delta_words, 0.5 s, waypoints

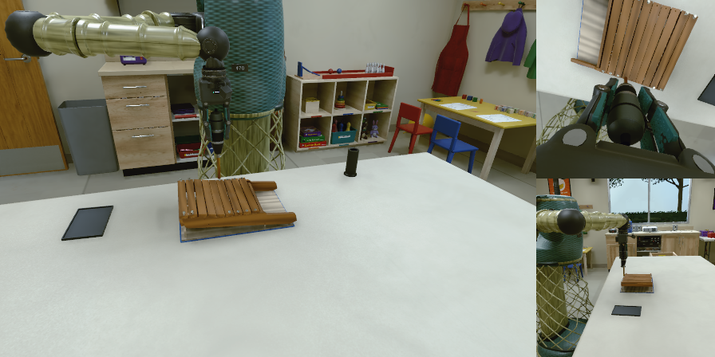R -141 298 892, 0 100 0, -97 0 -26, 35. Base. Camera 517, 1 45 89, 100 -2 0

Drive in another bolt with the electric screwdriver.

R right 3 away 1 tipaway 0 close 10 B500500500
